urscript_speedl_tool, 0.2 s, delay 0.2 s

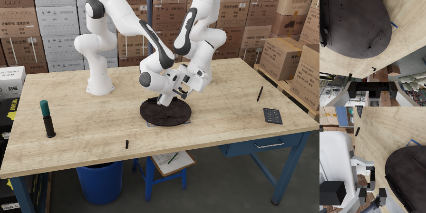R 131 754 1294, 62 52 58, -43 85 -31, 22. L 164 773 1330, -43 85 -31, 66 6 -75, 53. Camera 961, 2 56 83, 100 -4 0

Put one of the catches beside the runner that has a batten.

speedl(in_tool([0.000, 0.001, 0.035, 0.00, 0.00, 0.00]), a=5) # right
rq_move(186) # right
speedl(in_tool([0.000, 0.000, 0.000, 0.00, 0.00, 0.00]), a=5) # left
rq_move(117) # left
